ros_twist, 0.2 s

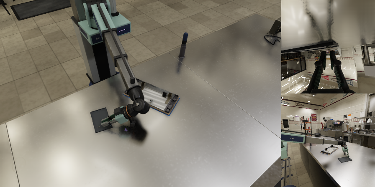R 785 -337 794, -38 -79 -48, 87 -48 9, 11. Base. Camera 1359 -471 1647, -56 36 -74, 55 84 -1

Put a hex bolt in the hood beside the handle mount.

twist: {linear: {x: -0.004, y: -0.006, z: 0.022}, angular: {x: 0.32, y: -0.85, z: -0.75}}
gripper: {position: 0.011}
cmd_vel: {linear: {x: 0.000, y: 0.000}, angular: {z: 0.00}}
